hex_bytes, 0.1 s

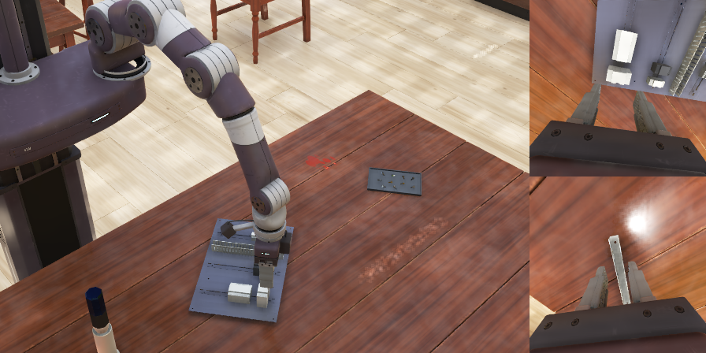R -501 1160 663, 0 100 0, 94 0 33, 34. L 16 1112 1013, 0 100 0, 16 0 99, 53. Base. Camera 1218, 0 64 77, 100 -1 0

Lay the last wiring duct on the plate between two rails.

7F780687681481B802A278008008008008008006F4800800800
